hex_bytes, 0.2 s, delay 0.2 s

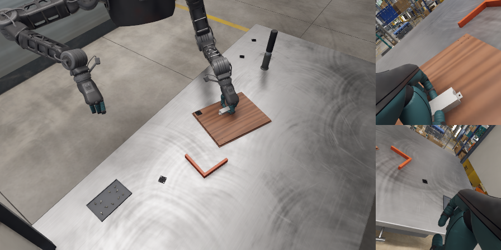R -359 789 747, 0 100 0, 54 0 -84, 7, tips 17 31 107, 18 63 108, 6 43 74, -10 41 66. L 194 951 897, 0 100 0, -51 0 86, 10, tips 17 -30 107, 18 -63 108, 6 -45 63, -10 -43 56. Base. Camera 962, 0 76 65, 100 0 0

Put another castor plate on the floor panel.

800800800800800800ED48008008008008008008008008008008008007EA7FB78C800800800C1180A8077FF7FE7F77FF80080D82E80180C82B800800800
